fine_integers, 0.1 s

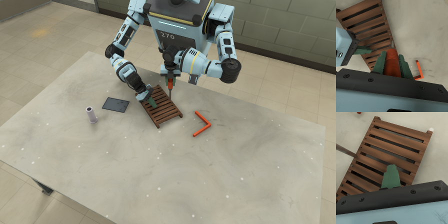R 469 32 41, 1 61 -79, 100 0 0, 0. L 376 95 170, 0 0 -100, -41 91 0, 30. Base. Camera 1301 524 1118, -58 -28 -76, -43 90 0
46851,3219,4051,-18434,-18406,-6377,0,37598,9468,16972,6637,-30680,60,2953,0,0,0

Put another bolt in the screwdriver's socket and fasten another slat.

46791,3199,3582,-18475,-18421,-6261,0,37624,9465,16593,6642,-30676,91,19,0,-1,0
